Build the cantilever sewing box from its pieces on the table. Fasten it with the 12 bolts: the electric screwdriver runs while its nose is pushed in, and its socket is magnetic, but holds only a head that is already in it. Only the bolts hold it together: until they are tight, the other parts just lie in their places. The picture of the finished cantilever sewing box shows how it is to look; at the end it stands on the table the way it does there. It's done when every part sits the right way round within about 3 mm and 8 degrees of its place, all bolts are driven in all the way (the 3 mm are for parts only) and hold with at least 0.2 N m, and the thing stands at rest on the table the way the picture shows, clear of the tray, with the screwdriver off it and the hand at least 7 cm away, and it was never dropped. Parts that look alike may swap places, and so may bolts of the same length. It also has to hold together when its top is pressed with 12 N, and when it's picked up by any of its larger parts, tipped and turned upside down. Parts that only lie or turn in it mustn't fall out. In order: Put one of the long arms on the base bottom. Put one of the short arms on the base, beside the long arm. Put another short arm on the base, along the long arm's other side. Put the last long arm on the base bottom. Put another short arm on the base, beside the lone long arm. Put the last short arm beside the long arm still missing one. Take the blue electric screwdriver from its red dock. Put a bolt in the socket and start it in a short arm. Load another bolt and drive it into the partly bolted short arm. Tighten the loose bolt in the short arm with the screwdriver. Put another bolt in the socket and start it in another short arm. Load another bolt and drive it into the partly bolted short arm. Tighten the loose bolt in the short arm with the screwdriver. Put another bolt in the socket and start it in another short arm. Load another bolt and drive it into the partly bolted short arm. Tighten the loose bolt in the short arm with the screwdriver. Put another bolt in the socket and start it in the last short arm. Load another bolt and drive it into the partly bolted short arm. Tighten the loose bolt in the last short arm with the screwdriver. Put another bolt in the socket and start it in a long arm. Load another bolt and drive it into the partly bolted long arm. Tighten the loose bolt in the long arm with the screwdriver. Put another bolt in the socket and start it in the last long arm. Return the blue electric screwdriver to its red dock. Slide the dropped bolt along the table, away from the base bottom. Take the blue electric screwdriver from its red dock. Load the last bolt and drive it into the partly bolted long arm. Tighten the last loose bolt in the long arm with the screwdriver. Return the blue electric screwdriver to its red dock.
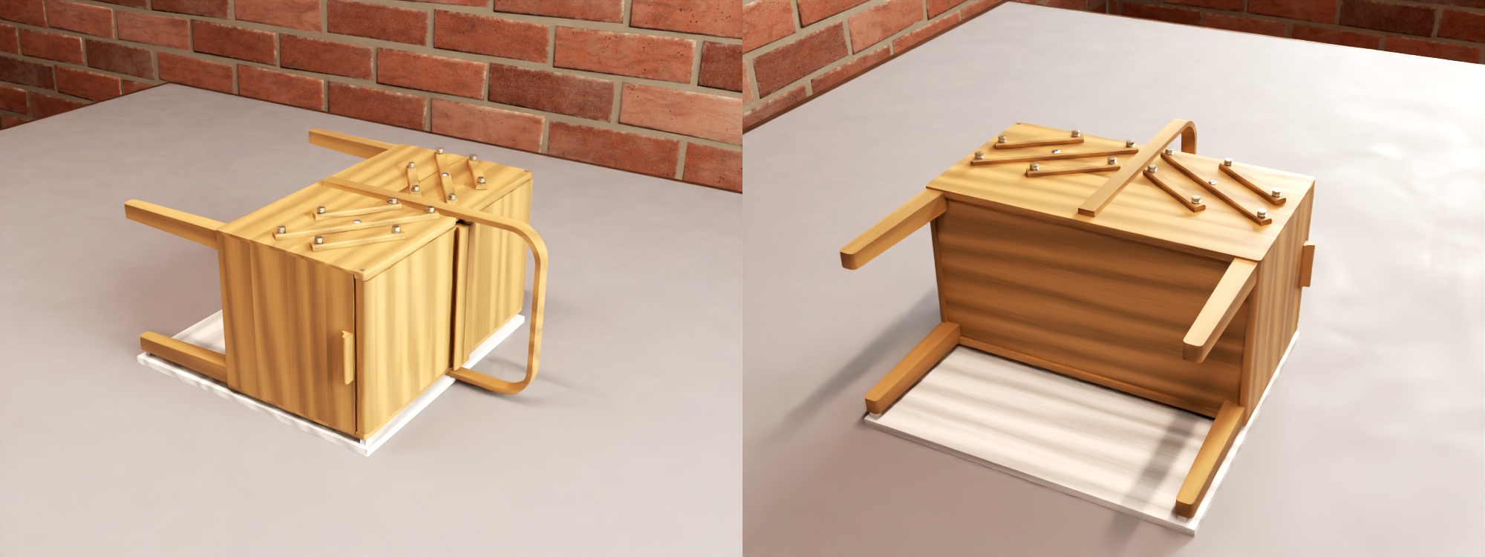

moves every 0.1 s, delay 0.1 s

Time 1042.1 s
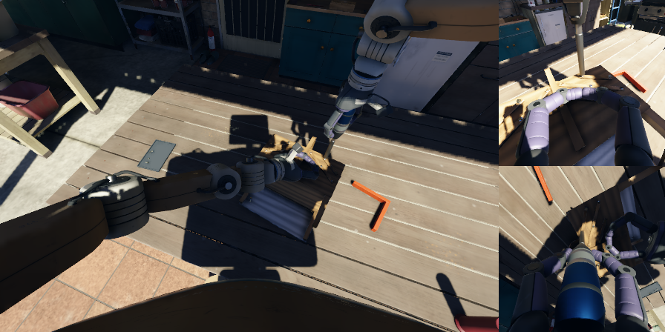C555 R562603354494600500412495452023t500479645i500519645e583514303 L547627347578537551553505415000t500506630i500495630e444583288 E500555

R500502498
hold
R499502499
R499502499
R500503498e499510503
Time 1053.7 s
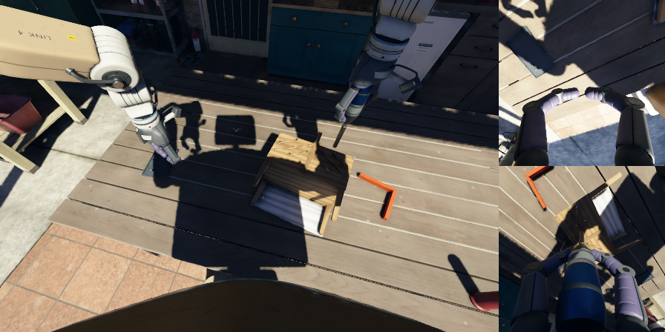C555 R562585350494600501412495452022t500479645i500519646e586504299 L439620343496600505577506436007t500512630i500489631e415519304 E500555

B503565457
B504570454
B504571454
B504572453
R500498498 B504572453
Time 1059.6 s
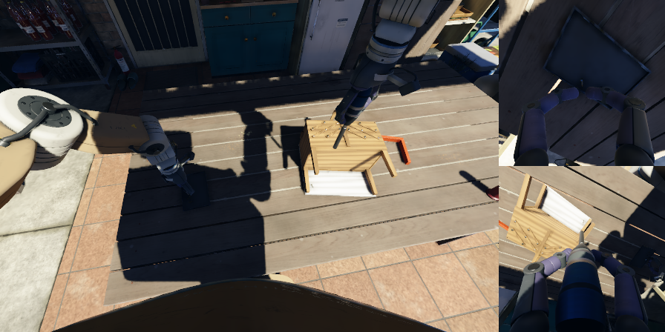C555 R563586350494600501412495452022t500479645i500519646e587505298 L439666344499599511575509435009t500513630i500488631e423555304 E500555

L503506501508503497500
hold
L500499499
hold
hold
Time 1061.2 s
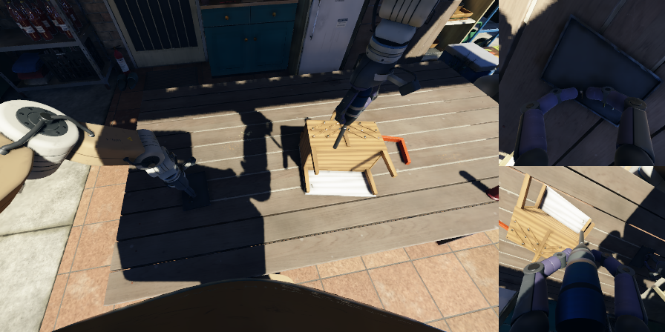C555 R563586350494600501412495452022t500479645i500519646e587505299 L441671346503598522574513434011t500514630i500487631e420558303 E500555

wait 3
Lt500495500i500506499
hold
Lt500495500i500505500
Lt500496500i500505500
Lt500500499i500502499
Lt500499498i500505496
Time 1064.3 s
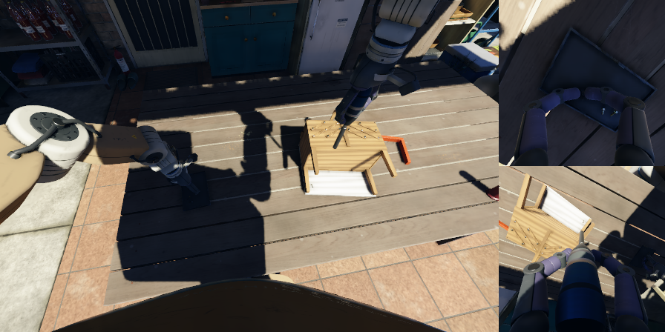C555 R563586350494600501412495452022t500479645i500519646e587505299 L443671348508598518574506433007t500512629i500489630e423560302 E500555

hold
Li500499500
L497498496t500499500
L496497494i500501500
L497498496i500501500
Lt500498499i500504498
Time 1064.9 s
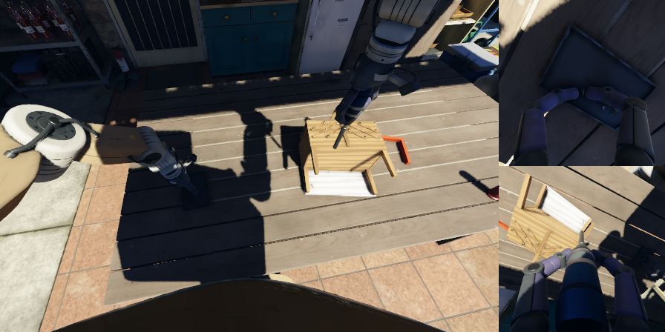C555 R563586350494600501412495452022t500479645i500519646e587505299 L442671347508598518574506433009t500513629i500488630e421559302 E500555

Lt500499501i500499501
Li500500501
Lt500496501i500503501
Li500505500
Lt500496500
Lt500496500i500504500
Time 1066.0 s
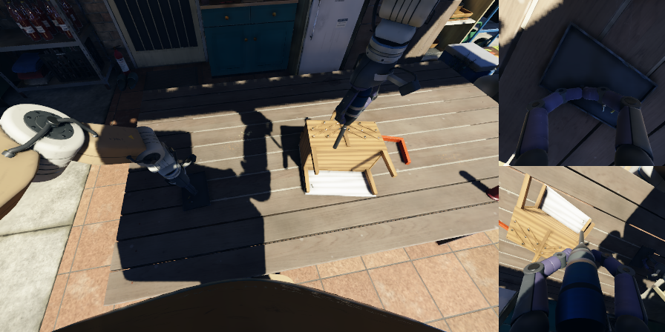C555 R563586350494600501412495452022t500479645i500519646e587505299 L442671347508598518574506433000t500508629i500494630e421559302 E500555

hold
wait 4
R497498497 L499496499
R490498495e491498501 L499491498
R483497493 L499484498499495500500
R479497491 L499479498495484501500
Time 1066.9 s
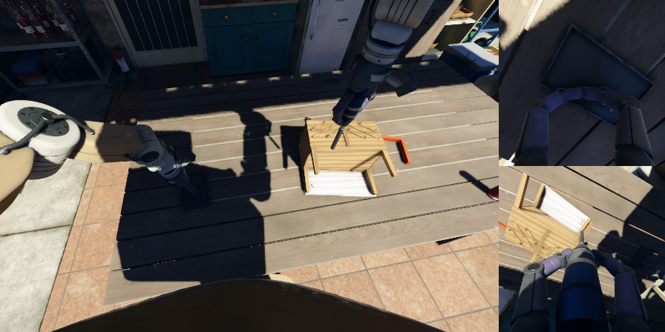C555 R560586349494600501412495452022t500479645i500519646e586504298 L442669347508598518575506434000t500508630i500494630e420558303 E500555

R476497490 L500475499493473501500
R475498491 L501472499491463502500
R476498491 L502472498491457501500
R476498491e481499502 L507473497493452499500
R476497491 L513476495495450495500
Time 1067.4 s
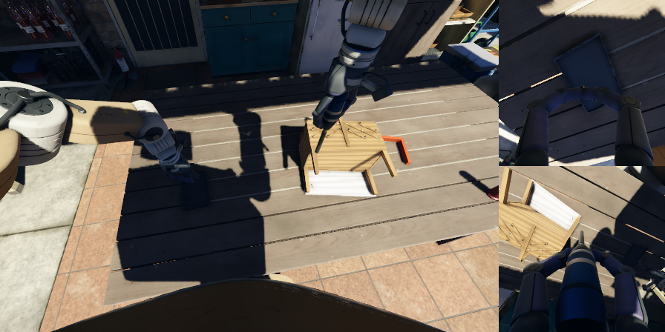C555 R548586346494600501412495452022t500479645i500519646e581504299 L442657345499600507599502487000t500508630i500494630e421551304 E500555

R476497491 L518481492498449489500
R476497492499500500500e478498500 L522484491499448485500
R475498492 L524485490499447482500
R475498492 L524484491497448480500
R477498491 L524485492494450479500
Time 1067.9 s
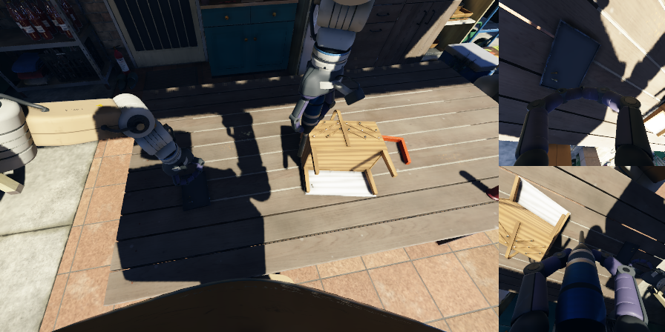C555 R534586342494600500412495452022t500479645i500519646e570502299 L457647338519597511560479577000t500507630i500494630e406554300 E500555

R479498492 L524486493491450477500
R483498493 L524487492489452476500
R488498495 L524486491487453474500
L525485492485454473500
L525485492482455472500
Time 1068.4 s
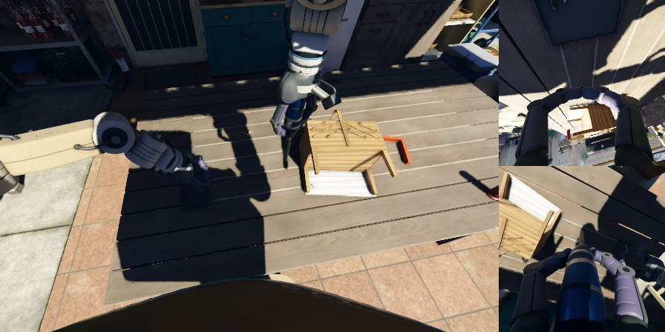C555 R526586340494600500412495452022t500479645i500519646e564503299 L472640336544587520479488597000t500507630i500494630e397562292 E500555

R502498498 L525486492480457470500e491521481
L525486491478458469500
L524485492477461468500
L524485492475464467500
L525486493473466466500
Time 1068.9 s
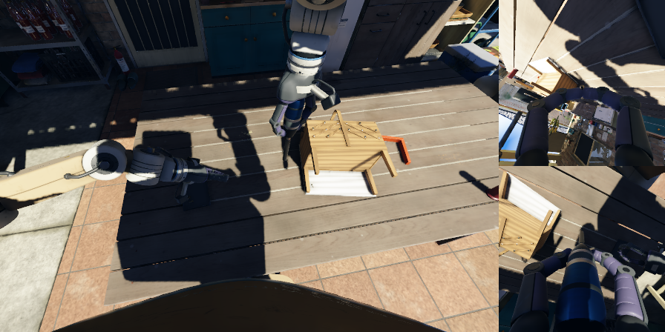C555 R526586340494600500412495452022t500479645i500519646e564503299 L487630335569564534428554544000t500507630i500494630e392577280 E500555

L526487493472469465500
L527487492470470464500
L526486492468472463500
L525486492468476463500
L525487492466478462500e518524478
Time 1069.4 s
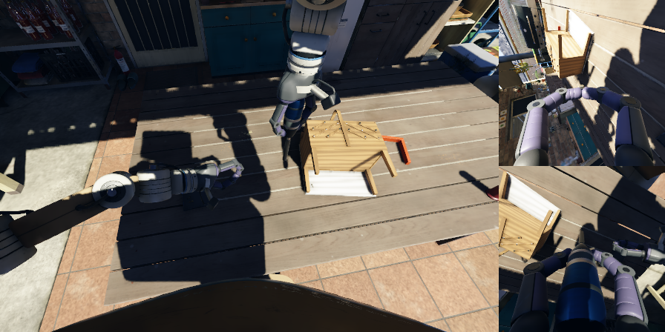C555 R526586340494600500412495452022t500479645i500519646e564503299 L497623335580540544467592477000t500507630i500494630e396588270 E500555

L526487493465481461500t500498498
L526486493465484461500
L525487493464487461500
L526487494464490461500
L529489497465494463500
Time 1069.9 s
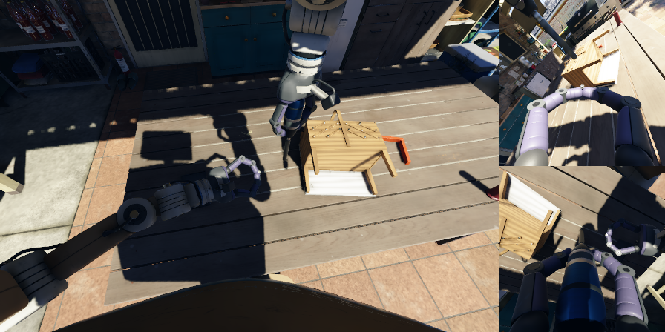C555 R526586340494600500412495452022t500479645i500519646e564503299 L508618333584513552538554425000t500508629i500495630e407600258 E500555

L531493501471496469500
L533499507480498478500
L529503510490499489500
L523504509
L514503505
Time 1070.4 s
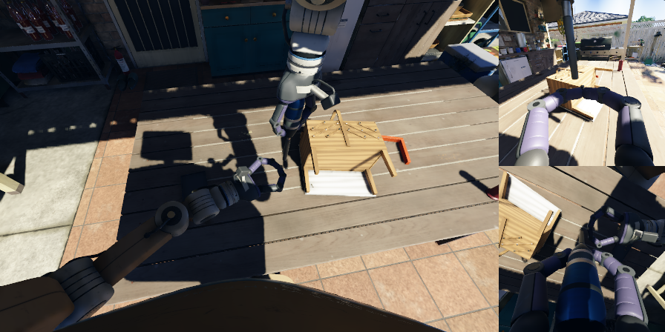C555 R526586340494600500412495452022t500479645i500519646e564503299 L524619337584499554554503416000t500508629i500495630e428605257 E500555

hold
L502499499
L500498499500500500500
hold
hold
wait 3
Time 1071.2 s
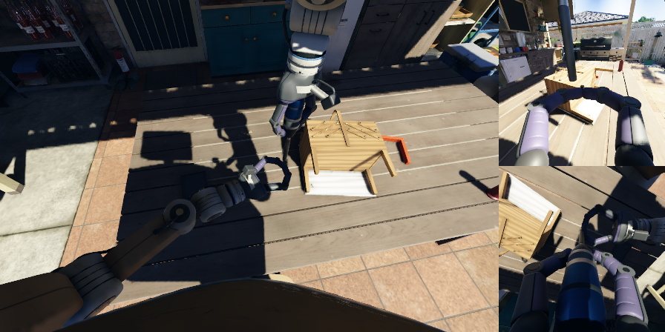C555 R526586340494600500412495452022t500479645i500519646e564503299 L526620337584499554554503416000t500508629i500495630e430605258 E500555

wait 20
Li500504498
hold
hold
hold
hold
hold
hold
hold
hold
hold
hold
hold
hold
hold
hold
hold
hold
hold
hold
R501498497 L499498501
L498497502
R501499497 L498497502
R500499497 L499497502
L499497503
R500498497
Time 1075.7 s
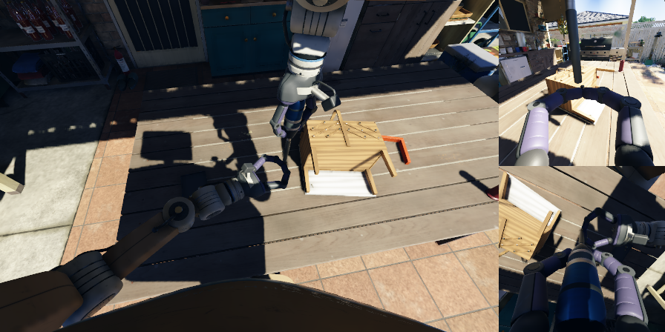C555 R526586339494600500412495452022t500479645i500519646e564503300 L525619339584499554554503416000t500508629i500495630e430604259 E500555

L499497500
hold
Lt500497498
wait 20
Li500505498
Lt500496497i500506497
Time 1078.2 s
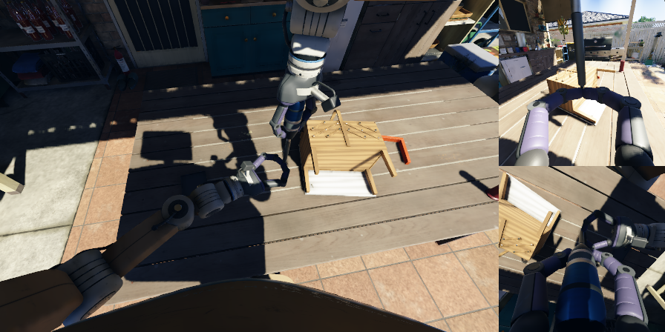C555 R526586339494600500412495452022t500479645i500519646e565503300 L525618340584499554554503416000t500508629i500495630e429604260 E500555

L500498498t500495497
L500497498i500507496
hold
L500497499
hold
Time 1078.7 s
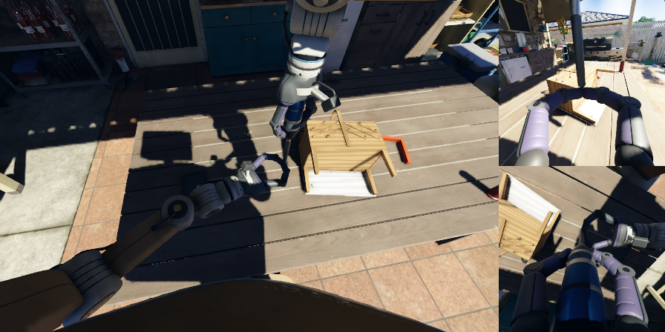C555 R526586339494600500412495452022t500479645i500519646e565503300 L525618339584499554554503416000t500508630i500495630e429604259 E500555

hold
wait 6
R500498498500484500500e496495497
R500499497500462500500
R500498496500448500500
R499498496501446500500
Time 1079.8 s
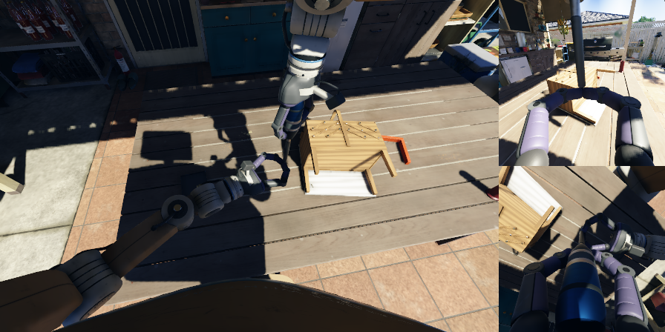C555 R525586339494600498427495432022t500479645i500518646e564501298 L525618339584499554554503416000t500508630i500495630e429604259 E500555

R500498496501445500500
R500498496500444500500
R501498497500445500500
R501498497500446500500
R501498497500477500500
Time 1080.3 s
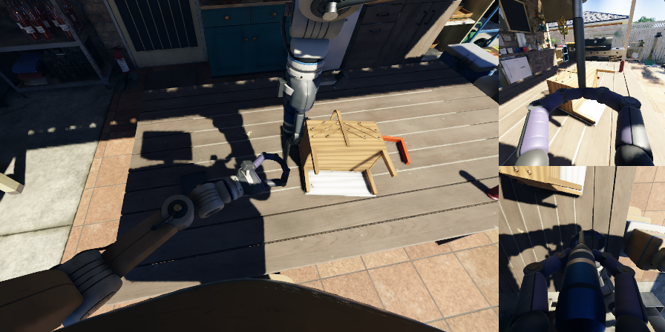C555 R523586337498600494518495402022t500479645i500519646e562496295 L525618339584499554554503416000t500508630i500495630e429604260 E500555

R500497499501519500500
R500498500501547500500
R500499501500555500500
R500499501500556500500
R500499501500554500500
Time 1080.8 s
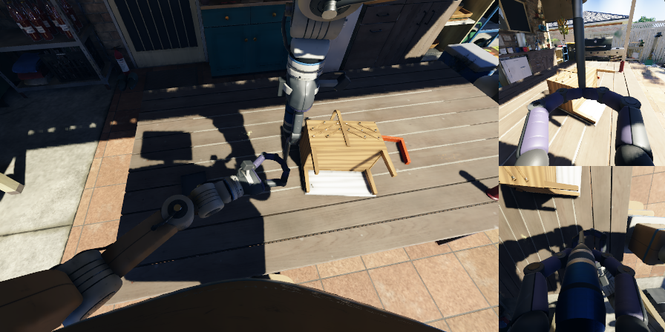C555 R523587338497600495487495401022t500479645i500519646e563499297 L525618339584499554554503416000t500508630i500495630e429604260 E500555

R501498500500555500500
R502498500500555500500e500509505
R501498499500540500500
R501498499500518500500
hold
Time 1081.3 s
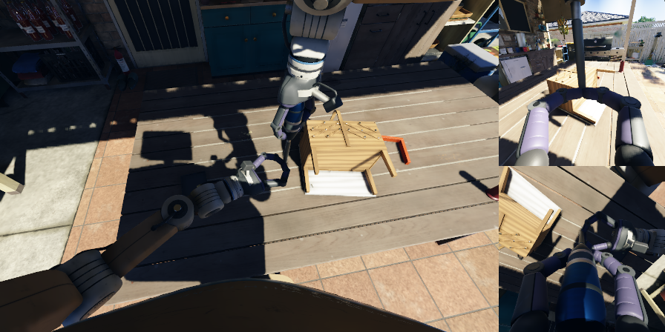C555 R526587339494600500414495450022t500479645i500518646e564503300 L525618339584499554554503416000t500508630i500495630e429604259 E500555

R500498498
hold
Li500506497
L499498499t500496497
L499497499i500505497
hold
L500498499
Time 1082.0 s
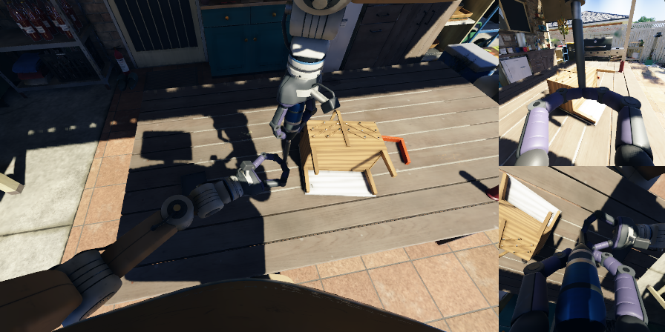C555 R526587339494600500412495453022t500479645i500519646e565504300 L525618339584499554554503416000t500508630i500495631e429604259 E500555

L500499499i500504498
L500501499t500497498
L500503499
L500505499
L500506499
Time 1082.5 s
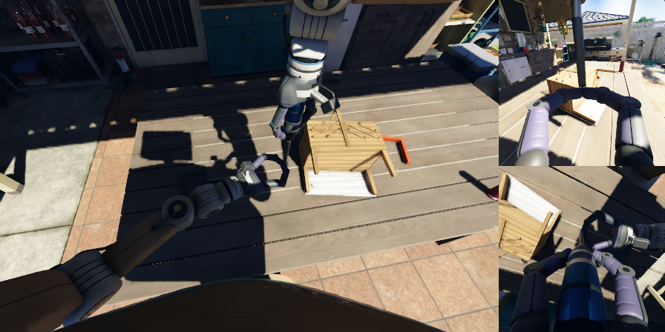C555 R526587339494600500412495452022t500479645i500519646e565504300 L525619339584499554554503416000t500508630i500495631e429604260 E500555

L500506499
L500506499
L500503499t500497499i500504498
hold
hold
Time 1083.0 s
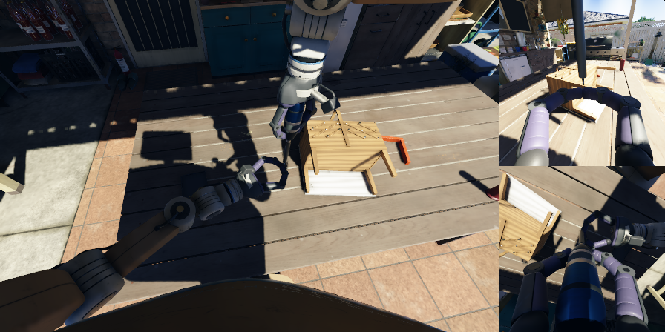C555 R526587339494600500412495452022t500479645i500519646e565504300 L525622340584499554554503416000t500507630i500495630e430604260 E500555

Li500505497
L500499498
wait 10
L498499498
L491499494
L481501489502500502500e480502493
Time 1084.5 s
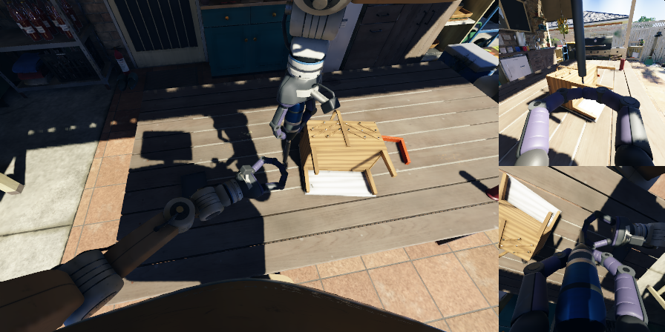C555 R526587339494600500412495452022t500479645i500519646e564504300 L523622339584499554554503416000t500507630i500495631e429604259 E500555

L469504484506500506500
L465506483513501512500
L470506488522502521500
L477505494530504529500
L481503499533505532500
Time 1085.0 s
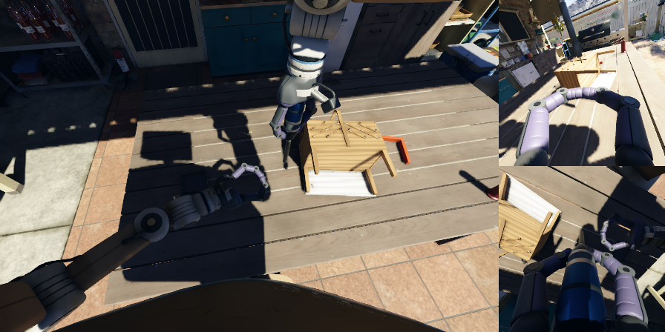C555 R526587339494600500412495452022t500479645i500519646e565504300 L509624333584506554549535420000t500507630i500495631e415604254 E500555

L482503500532507532500
L482504500532509531500
L483504500531511531500
L483504500531513531500e480481520
L483504500530514531500
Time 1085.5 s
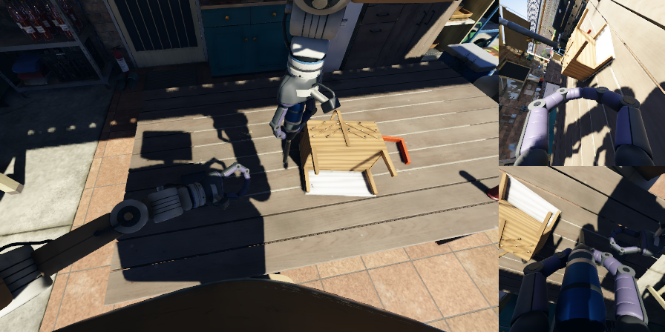C555 R526587339494600500412495452022t500479645i500519646e565504300 L500625333583526549494591460000t500507630i500495631e400595262 E500555

L484503500529516530500
L484503501529518530500
L484504501528519529500t500499499i500502498
L484504501527520529500t500502500i500497500
L484503501527523529500t500503500i500495500
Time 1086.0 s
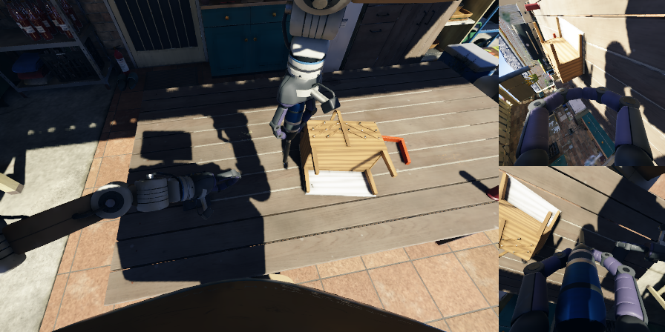C555 R526587339494600500412495452022t500479645i500519646e565504300 L494627331579544542446584512000t500507630i500495630e393587269 E500555

L485503501525524528500t500503500
L485503500524525528500
L485503499524527528500t500501500
L484504500523529527500
L484504500522530526500t500501500i500499500
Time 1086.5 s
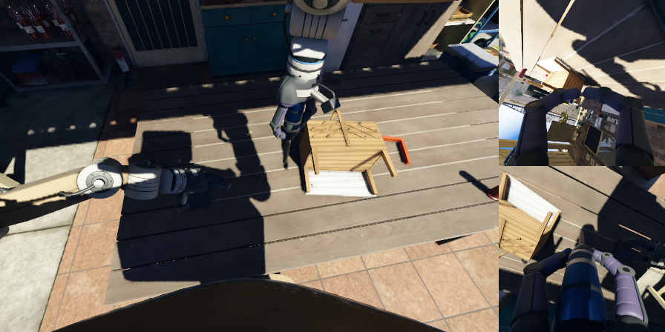C555 R526587339494600500412495452022t500479645i500519646e565504300 L486632330568565533436531570003t500510630i500491631e390577277 E500555

L485504500521531525500e502478519
L485504500520532525500
L484504500518534525500
L484504500517535524500
L484504501516535523500
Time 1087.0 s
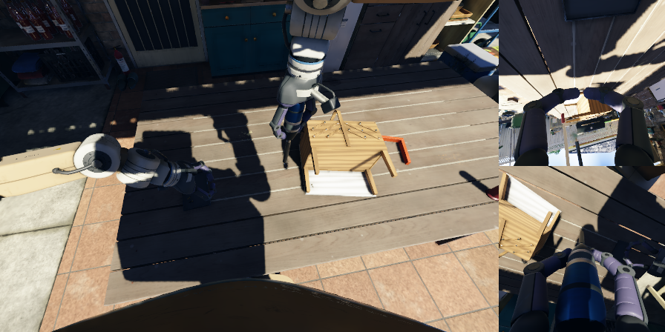C555 R526587339494600500412495452022t500479645i500519646e565504300 L476637328552582525485480597005t500511630i500490631e390566285 E500555

L484505500515537522500
L484504500513538521500
L484504500512539521500t500501500i500499500
L484504500510538520500
L484504500509540519500
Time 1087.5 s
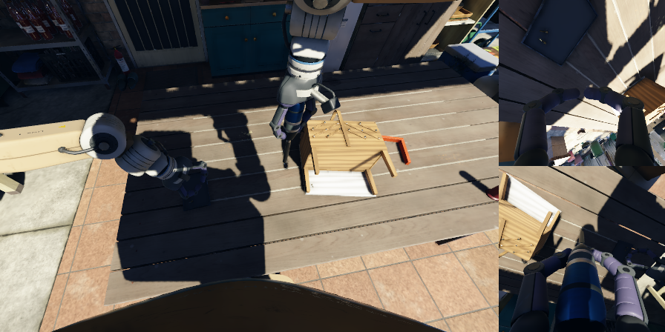C555 R526587339495600500412495452022t500479645i500519646e565504299 L462642329530594517564467569006t500511630i500489631e395556294 E500555

L485504501508541518500
L485504501506542517500
L485504501505542516500
L485504501503543515500e521484513
L484505500502543515500
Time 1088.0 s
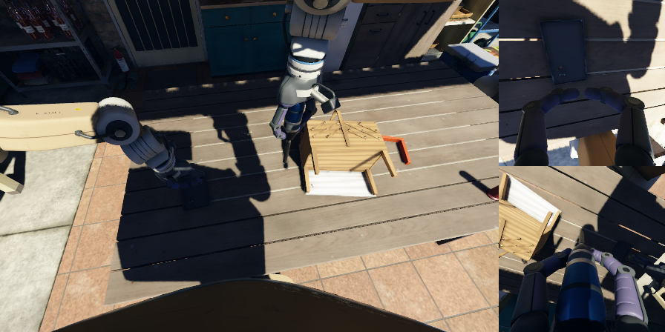C555 R526587339495600500412495452022t500479645i500519646e565504299 L451645332512599511599488500006t500512630i500489631e403549300 E500555

L484508500501543514500t500501500i500499500
L485516500499543512500
L486525501497538510500
L490534500498527507500
L495536499499516504500
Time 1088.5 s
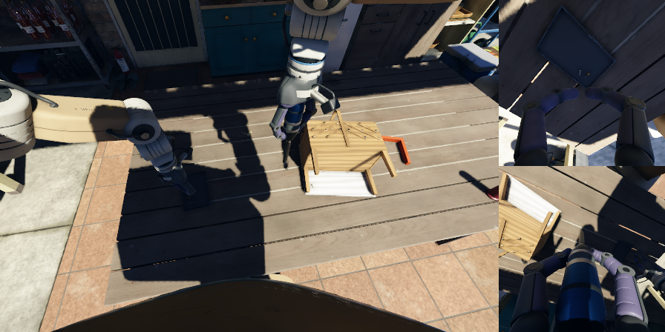C555 R526587339494600500412495452022t500479645i500519646e565504299 L443656335498600505577504436008t500513630i500488631e415550304 E500555

L498528498500507502500
L499518498
L500507498
hold
hold
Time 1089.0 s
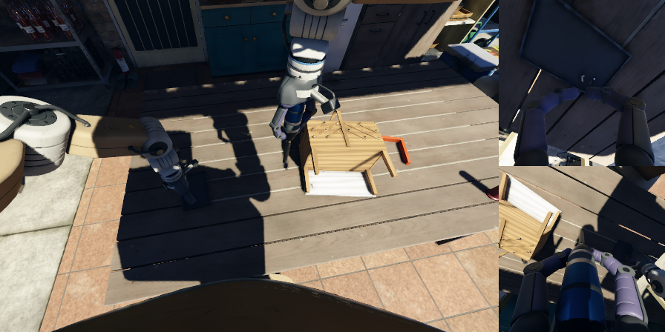C555 R526587339494600500412495452022t500479645i500519646e565504299 L442665335497600504573505432008t500513630i500488631e420556303 E500555

hold
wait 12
Ri500469484 L501499499500500499500
L502502501501502496500
L503505502502503493500t500501500i500499500
L503507503502504490500
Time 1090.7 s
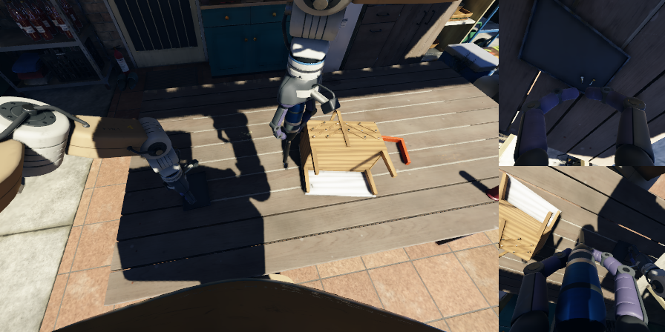C555 R526587339494600500412495452022t500479645i500519646e565504299 L443666336501600506572503431008t500513630i500488631e418557302 E500555

L504507503502504489500
L504506503503504490500i500499500
L504505501503503492500
hold
hold
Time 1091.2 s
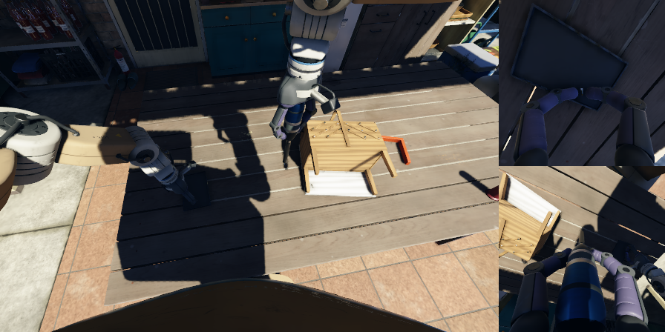C555 R526587339494600500412495452022t500479645i500519646e565504299 L445670338517598509567495426010t500513630i500487631e414559301 E500555

L500498499500500499500
hold
hold
hold
L501500498
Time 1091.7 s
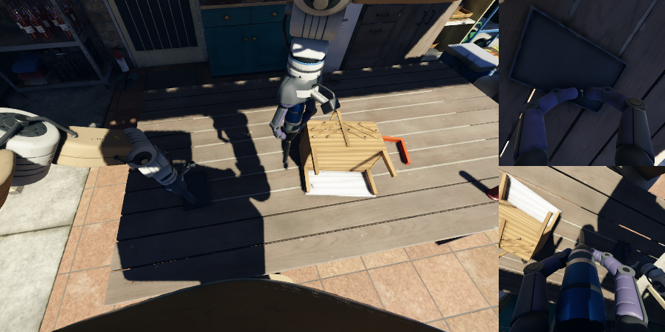C555 R526587339494600500412495452022t500479645i500519646e565504299 L445670338518598509567494426010t500513630i500487631e413559301 E500555

L501501497
L500501498
L500501499
hold
hold
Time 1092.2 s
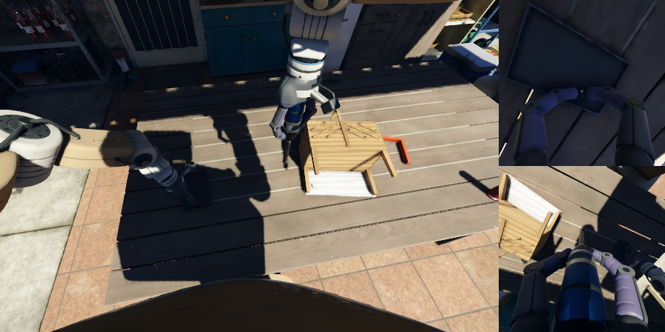C555 R526587339494600500412495452022t500479645i500519646e565504299 L445672337518598508567494426010t500513630i500487631e414560301 E500555

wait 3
Lt500495500i500505500
hold
Li500505500
Lt500497501i500505500
Lt500501500i500501499
